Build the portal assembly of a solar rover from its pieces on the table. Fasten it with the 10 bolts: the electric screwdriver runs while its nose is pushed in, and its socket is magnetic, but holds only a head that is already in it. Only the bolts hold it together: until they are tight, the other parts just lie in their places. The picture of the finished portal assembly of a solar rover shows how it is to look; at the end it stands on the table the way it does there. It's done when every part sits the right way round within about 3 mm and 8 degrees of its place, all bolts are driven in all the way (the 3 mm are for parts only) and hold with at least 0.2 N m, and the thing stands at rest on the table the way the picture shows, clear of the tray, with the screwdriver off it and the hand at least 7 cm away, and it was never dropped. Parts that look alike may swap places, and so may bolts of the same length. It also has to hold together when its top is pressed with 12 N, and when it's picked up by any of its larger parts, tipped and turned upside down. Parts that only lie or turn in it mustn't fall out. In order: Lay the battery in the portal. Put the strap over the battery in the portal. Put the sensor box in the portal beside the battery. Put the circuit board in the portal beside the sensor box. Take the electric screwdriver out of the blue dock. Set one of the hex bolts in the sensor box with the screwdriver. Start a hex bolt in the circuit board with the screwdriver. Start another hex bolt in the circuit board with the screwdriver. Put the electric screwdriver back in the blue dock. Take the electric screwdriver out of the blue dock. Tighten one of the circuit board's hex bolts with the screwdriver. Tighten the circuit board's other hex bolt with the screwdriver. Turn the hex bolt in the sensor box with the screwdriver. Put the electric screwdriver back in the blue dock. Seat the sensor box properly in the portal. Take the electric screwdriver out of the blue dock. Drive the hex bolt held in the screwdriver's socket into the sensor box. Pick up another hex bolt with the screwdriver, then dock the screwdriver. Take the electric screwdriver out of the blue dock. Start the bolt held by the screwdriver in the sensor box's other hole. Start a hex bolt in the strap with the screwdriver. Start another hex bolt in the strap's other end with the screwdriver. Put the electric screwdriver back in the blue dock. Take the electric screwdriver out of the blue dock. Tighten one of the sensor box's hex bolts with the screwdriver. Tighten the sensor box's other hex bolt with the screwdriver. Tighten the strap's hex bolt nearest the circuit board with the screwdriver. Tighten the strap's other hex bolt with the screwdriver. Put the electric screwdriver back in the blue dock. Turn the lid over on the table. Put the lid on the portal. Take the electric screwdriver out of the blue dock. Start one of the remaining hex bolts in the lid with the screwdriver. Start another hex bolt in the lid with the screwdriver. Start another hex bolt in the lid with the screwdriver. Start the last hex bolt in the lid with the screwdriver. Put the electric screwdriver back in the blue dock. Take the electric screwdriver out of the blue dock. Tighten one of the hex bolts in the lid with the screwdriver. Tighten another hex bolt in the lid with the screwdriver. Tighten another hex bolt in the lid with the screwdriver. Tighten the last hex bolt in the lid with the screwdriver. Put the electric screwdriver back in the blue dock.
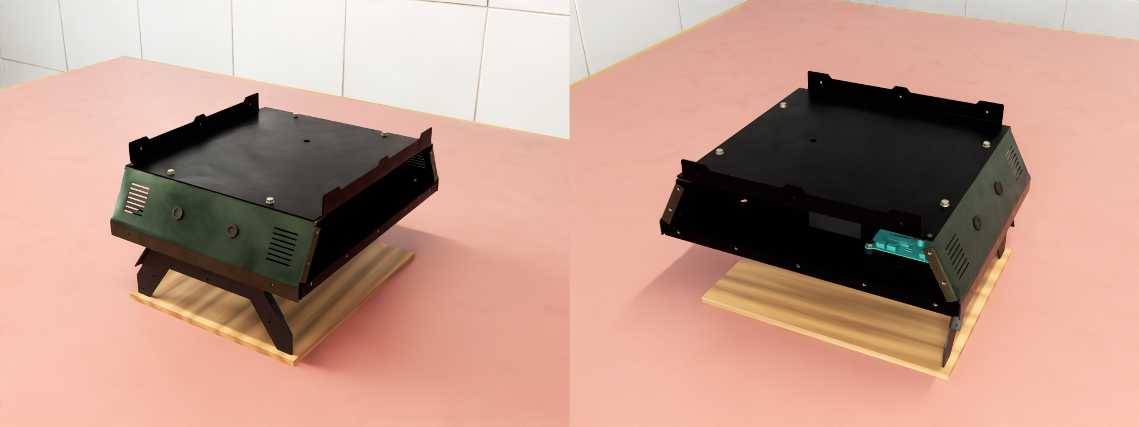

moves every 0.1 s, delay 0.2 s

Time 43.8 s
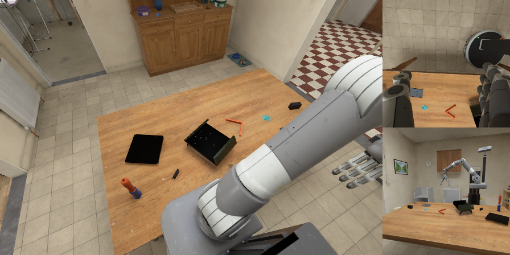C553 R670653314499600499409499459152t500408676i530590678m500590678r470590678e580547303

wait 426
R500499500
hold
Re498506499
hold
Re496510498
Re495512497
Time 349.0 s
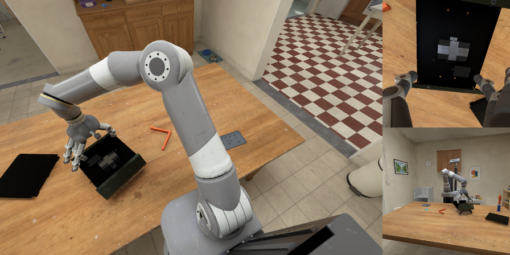C553 R397658346500600498443498418128t500423676i530625657m500574678r470625657e490554334

R535506534499496498500t500507500m500487500
R536506535499496498500t500508500m500488500e522502511
R538506533500496499500t500509500m500488500
R540506530500496499500t500509500m500488495
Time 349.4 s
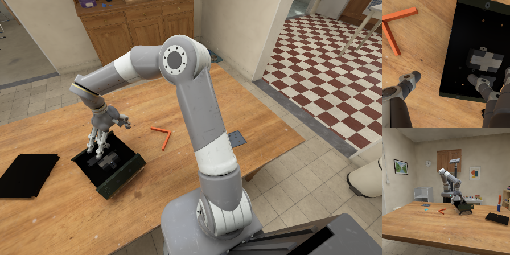C553 R413660362501600497448498414106t500430676i530625657m500559678r470625657e500553338

R541506529500495498500t500509500m500488490
R542507530500496498500t500510500m500488484
R544506529500496498500t500510500m500496493e525501505
R544506526499496499500t500510499m500497493
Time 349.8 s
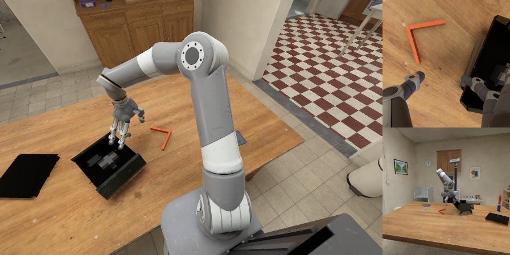C553 R431663376503600497455499411079t500440676i530625657m500542673r470625657e510553341

R543507524499496499500t500511492m500499497
R542508524500496498500t500512487
R543509523500496498500t500511486
R543510523500496498500t500504498i500498502m500499499r500498502
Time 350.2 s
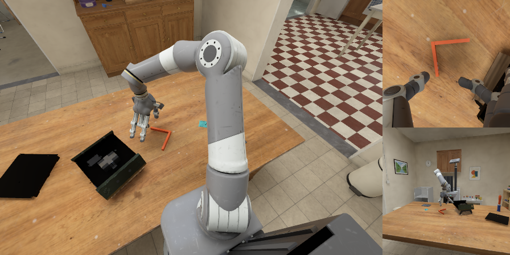C553 R450666387505600496461498408060t500452674i530625657m500535662r470625657e522553343

R545507521500496499500t500495506i500497503r500497503
R547505517500496499500t500494507i500497503r500497503
R548506515500496498500t500497503i500497502e524502498
R547508515500496498500i500499501
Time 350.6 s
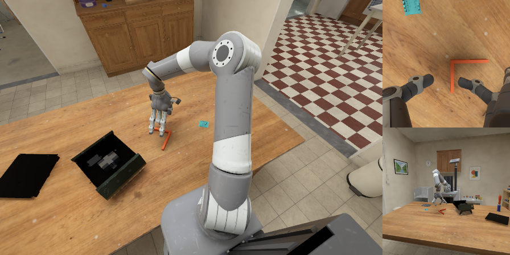C553 R470670397507600496467499406051t500460666i530623658m500534660r470623658e531554343

R548509514500496499500t500502498i500503497m500501501r500503497
R549508512500495499500t500506492
R549507510500495498500t500505491
R547507509500496498500i500503497
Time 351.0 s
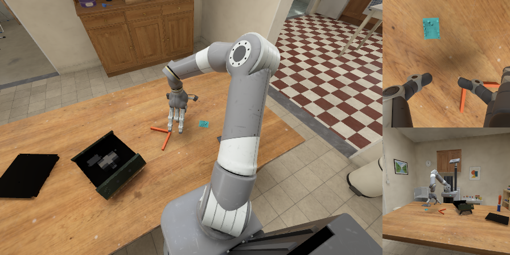C553 R492673404509600496473499404054t500457669i530623659m500534660r470622660e541554342

R540509507500497499500i500503497
R532511504500498499500t500501498
R521516502500498499500
R511521502t500500501i500503497e507511508
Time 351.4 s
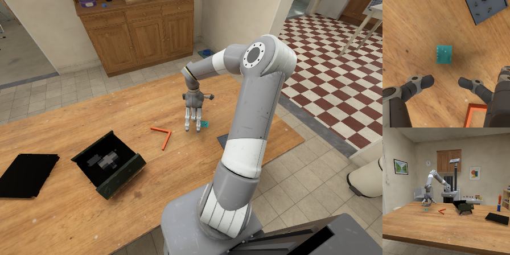C553 R512677408511599497480499402049t500463660i530620661m500535661r470625657e549555340

R505520501t500499500
R502515500i500503497
R500508499i500506494
hold
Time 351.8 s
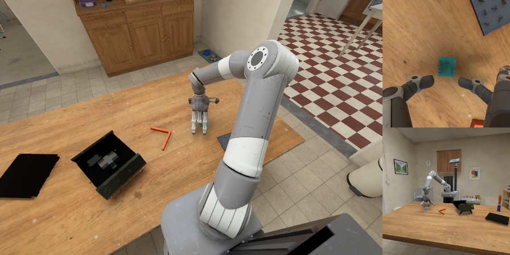C553 R519685409512599497482499402049t500463659i530618663m500535661r470625657e553559342

hold
hold
Rt500501500
hold
hold
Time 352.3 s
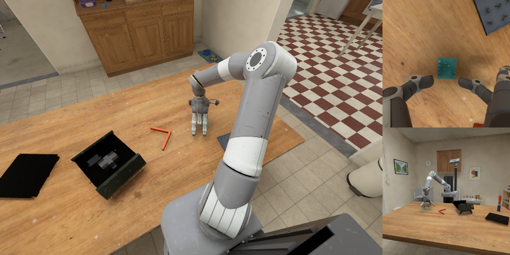C553 R519687409512599497482499402049t500463659i530619662m500535661r470625657e553560343

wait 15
R500504500
R500511499
R500515499
R500515498
R500512498
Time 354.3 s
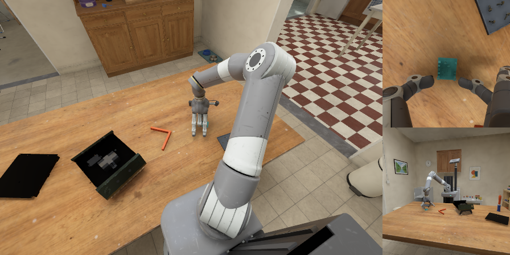C553 R519690409512599497482499402049t500463659i530619662m500535661r470625657e553561344

R500508498
R500506499
R500505500
R500503500
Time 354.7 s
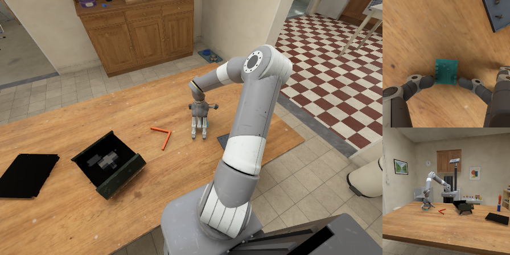C553 R519695408512599497481499402049t500463659i530619662m500535661r470625657e553563346

hold
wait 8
Rt500508499m500492499
Rt500501500m500498499
Rt500502499i500504497m500496498r500496503
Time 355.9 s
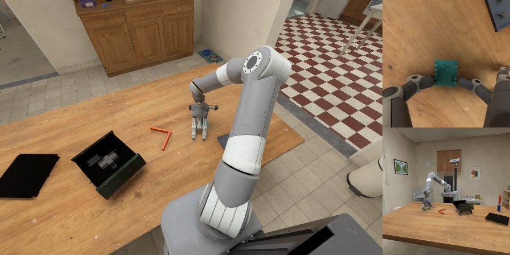C553 R519696408512599497482499402049t500463659i530619662m500535661r470625657e553564347

Rt500504499i500501499m500494498r500493506
R500497500t500505498i500499500m500493498r500493506
R500493500t500504499i500498502m500495499r500494505
R500487499t500504499i500494504m500495499r500493505
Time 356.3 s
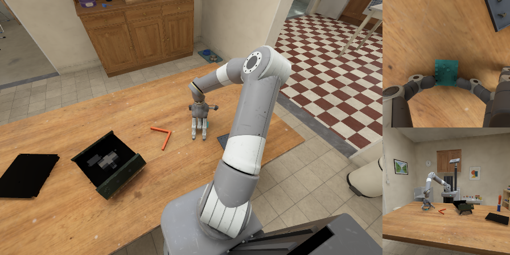C553 R519696408512599497482499402040t500466658i530620661m500530659r470622659e553564347

R500481499i500493505m500494498r500494505
R500480500t500505498m500493497r500493505e502491492
R500485500t500506498i500493504m500492497
R500491500i500493505m500491497r500498501
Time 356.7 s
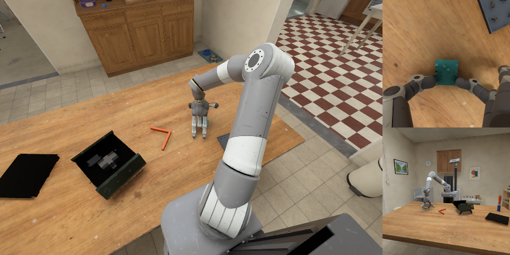C553 R518691408512599497482500402039t500468658i530614665m500529660r470614666e553561344

Rt500507497i500493505m500490496r500497502
Ri500493504m500489496r500495503
Rt500508497i500496502m500488496r500494503
Ri500496502m500488495r500495503
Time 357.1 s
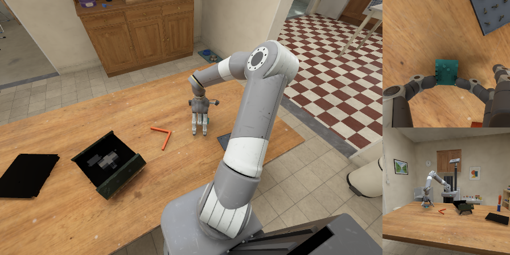C553 R519686408512599497482500402038t500468658i530607670m500529660r470609669e553559342

Ri500495502m500487495r500494503
Ri500494503r500494503
Ri500495502
Rr500496502
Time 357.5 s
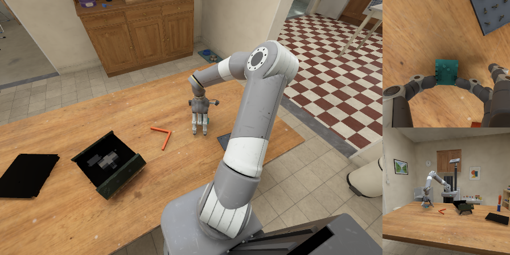C553 R518687408512599497482499402038t500468658i530599674m500529660r470601674e553559342

Ri500498501r500497501
Rr500497501
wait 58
R500499500500501500500
R498499499500503500500
R494498497500505500500
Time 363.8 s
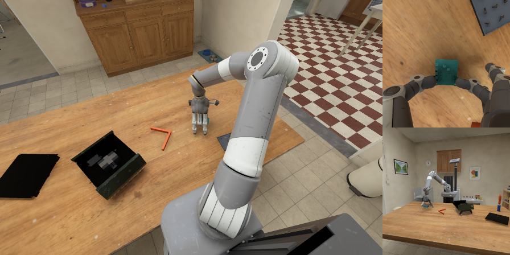C553 R518687408512599497481499402038t500468658i530595676m500529660r470594676e553559342

R490497494500509500500
R486496493500513500500
R484496492500515500500
R482496491500517500500
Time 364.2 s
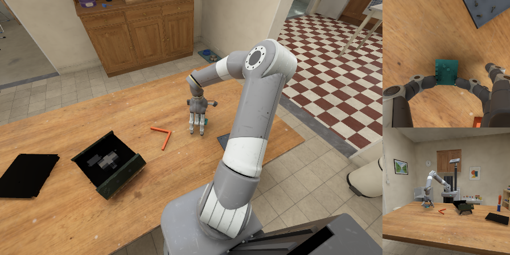C553 R515686406511599496470499404038t500468658i530595676m500529660r470594676e551558342

R481496489500518500500
R481496488499517500500
R480495488499517500500
R479495489500518500500e492497499
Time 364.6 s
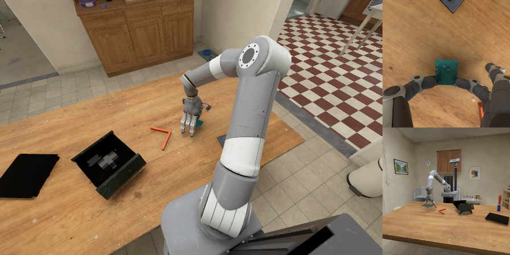C553 R507684401510599493446500416038t500468658i530595676m500529660r470594676e547556342

R480496489500518500500
R482496490499517500500
R481495490500517501500
R480494490500517501500
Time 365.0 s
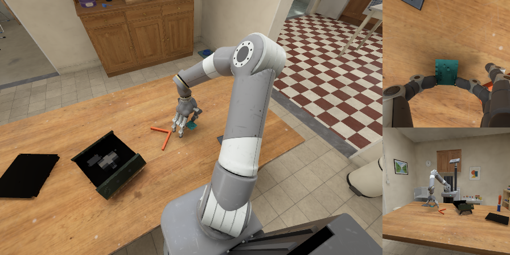C553 R498682397508599490425500434038t500468658i530595676m500529660r470594676e543554341

R480495489500517500500
R480496490499517500500
R480496490499518501500
R480495490500518501500
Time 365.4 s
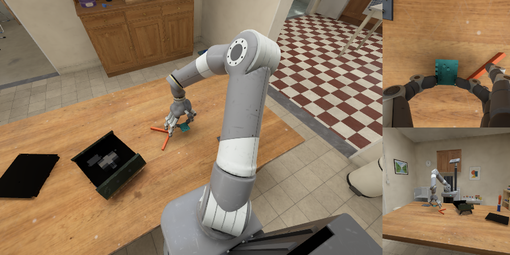C553 R488679392504599488409499459038t500468658i530595676m500529660r470594676e537552340

R481495489500517500500
R481495489500517500500
R480495489500517501500
R479494489500517501500
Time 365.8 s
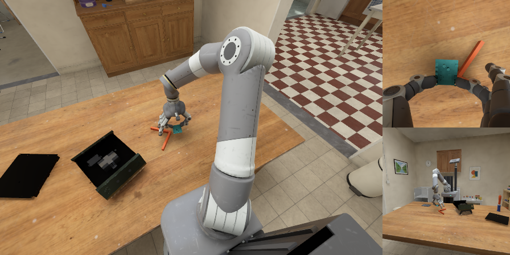C553 R480678388501599488402499483038t500468658i530595676m500529660r470594676e534550339

R480494490500518500500
R481495490500518500500e493496496
R480495489499517501500
R480495489500517501500
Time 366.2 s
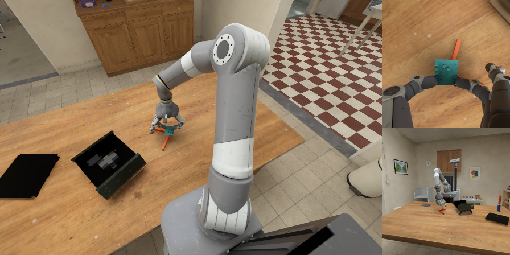C553 R471675383498599488401499511038t500468658i530595676m500529660r470594676e529547336

R480495490500517500500
R481494490500517500500
R481494490500518501500
R481495489500518501500
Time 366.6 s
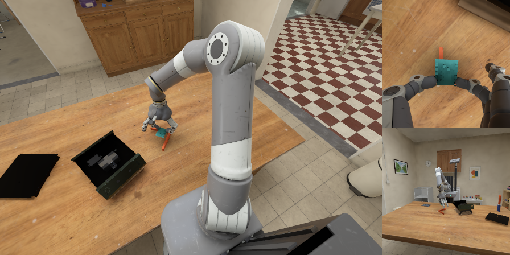C553 R462673379494599489407499537038t500468658i530595676m500529660r470594676e525545334

R481496489500517500500
R481496490500517500500
R481495489500517501500
R482495489500517501500
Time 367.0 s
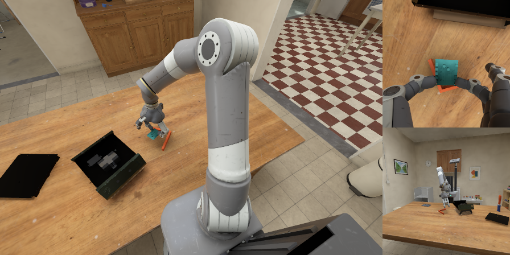C553 R453671374491599491421498561038t500468658i530595676m500529660r470594676e520542330

R481495489500517500500
R479495489500518500500
R480495489500518500500m500487494
R480494489500517500500
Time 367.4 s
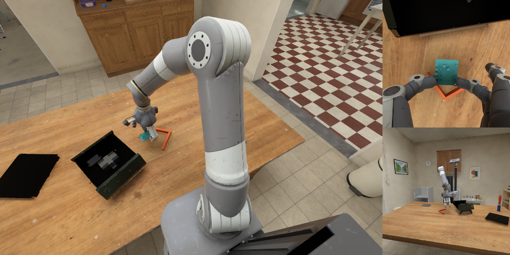C553 R444669369489599494441498580038t500468658i530595676m500529660r470594676e515540326

R480494490500517500500
R480495490500517501500
R480496489501517501500
R481496487500517500500
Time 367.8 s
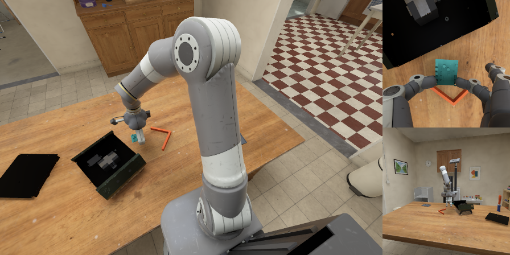C553 R436666365488599497465498594038t500468658i530595676m500529660r470594676e509538321

R480496486500518500500
R479496488501518500500
R480496488501517500500
R480495488500517500500e490500494
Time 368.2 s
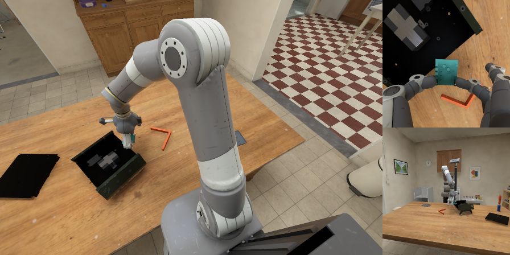C553 R427665359488599501492498600038t500468658i530595676m500529660r470594676e503537317

R481494489500517500500
R482494490500517500500
R481495489500518501500
R480496489500518501500
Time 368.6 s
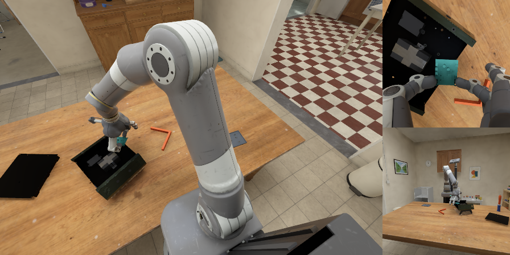C553 R418662354489599505519498598038t500468658i530595676m500529660r470594676e498537313

R480497489500517500500
R480496490500517500500
R481495491501517500500
R482495490501516500500
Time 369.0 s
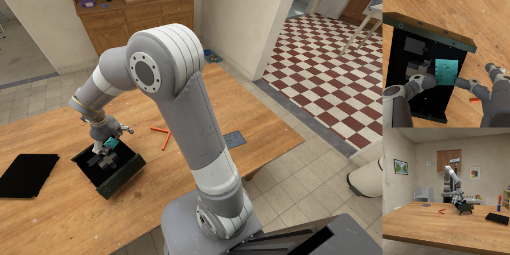C553 R410661349490599507546498589038t500468658i530595676m500529660r470594676e492538310

R487505492500512500500
R493516496500506500500
R498518499500502500500
R500514500
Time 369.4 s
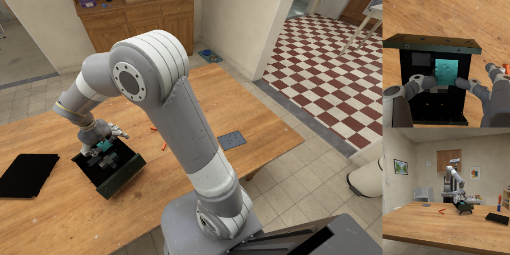C553 R403661346492599510564497577038t500468658i530595676m500529660r470594676e486539308

R500508500
R500503500
hold
hold
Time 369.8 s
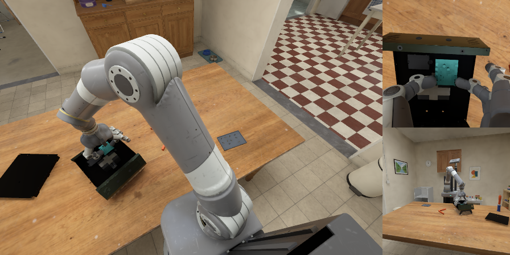C553 R402667346492599510564497577038t500468658i530595676m500529660r470594676e483541309

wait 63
R500500501
R498504502
R497509504499499500500
R496512504
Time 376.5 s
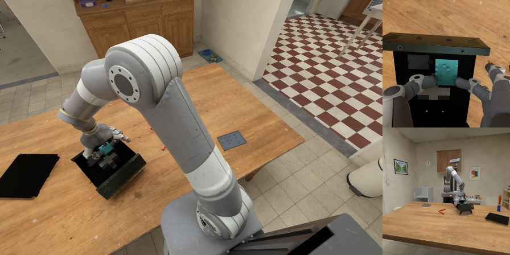C553 R403667346492599510564497577038t500468658i530595676m500529660r470594676e483541309

R496512504499499500500
R496511503
R497511503500499500500
R498509502
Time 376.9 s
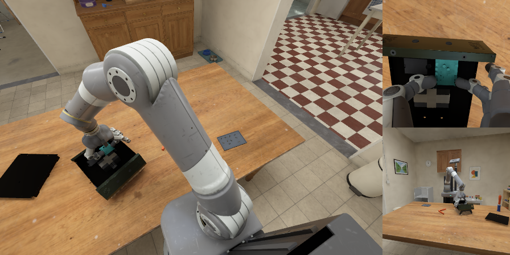C553 R401671347492599508563498577038t500468658i530595676m500529660r470594676e480544312

R500506500
hold
hold
R500500500
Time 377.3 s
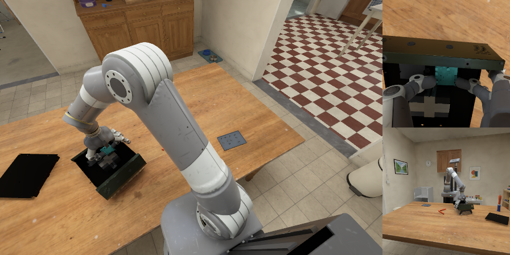C553 R400675348492599508562498578038t500468658i530595676m500529660r470594676e478546314

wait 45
Rm500487495
hold
hold
hold
hold
hold
hold
hold
hold
hold
hold
hold
hold
hold
hold
hold
hold
hold
hold
hold
R501501500
R501502500501500500500
hold
R500501500t500506498m500491497
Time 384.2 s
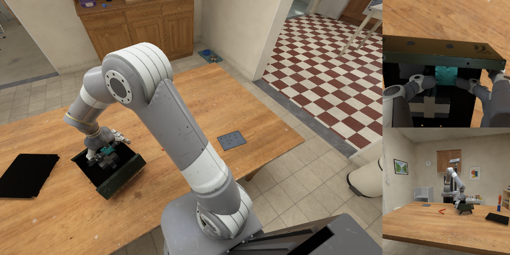C553 R400676348492599508562498578038t500468658i530595676m500529660r470594676e478546314

R500501501t500502499m500497499
Rt500499500m500501500
Rt500497500i500502499m500503500r500502499
Rt500495500m500504500
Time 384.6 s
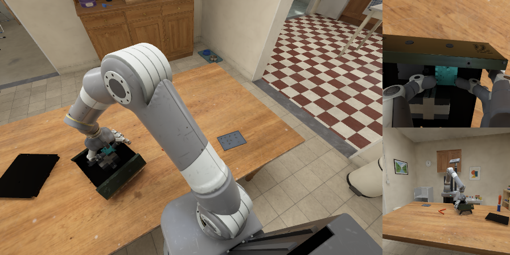C553 R400676348492599509563498578038t500468658i530595676m500529660r470594676e477547313

Rt500496500i500504498r500504498
Rt500497500i500503499r500503499
Rt500498500
hold
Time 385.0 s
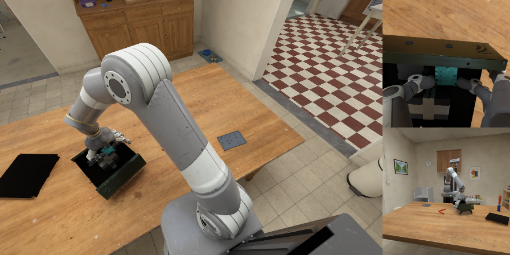C553 R400676348492599509563498578045t500464658i530598675m500533660r470597675e477547313

Rt500498501
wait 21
Rt500498501
hold
hold
Rt500498502
hold
hold
hold
hold
hold
hold
hold
hold
hold
hold
hold
hold
hold
hold
Rt500498502
hold
hold
Rt500499501
hold
hold
Rt500498501
hold
hold
hold
hold
hold
hold
hold
hold
hold
hold
Rt500497501
hold
hold
hold
hold
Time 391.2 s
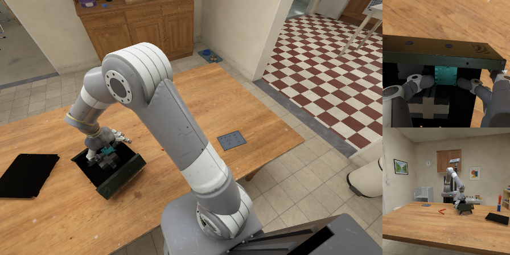C553 R400676348492599509562498578047t500463660i530599675m500533660r470599675e477546314

hold
hold
hold
hold
hold
Rt500498500
hold
hold
hold
hold
Rt500498501
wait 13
Rt500499502
hold
hold
hold
Rt500498501
hold
hold
hold
hold
hold
hold
hold
Rt500497500
hold
hold
hold
hold
hold
hold
R500498499t500498501
R500492500
R500485500t500499500i500503498r500503498
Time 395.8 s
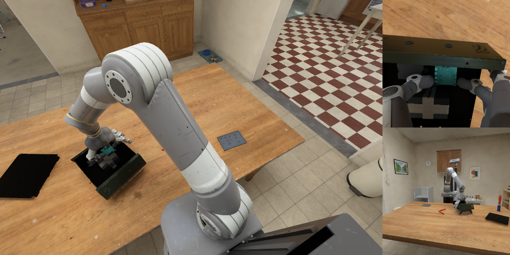C553 R400676348492599509562498578048t500462660i530599675m500533660r470599675e477546314

R501479500t500502498i500514492r500514492
R502473500t500503498i500516490r500518489
R501466500i500516489r500518488e515489494
R501463500t500502499i500512490r500512491
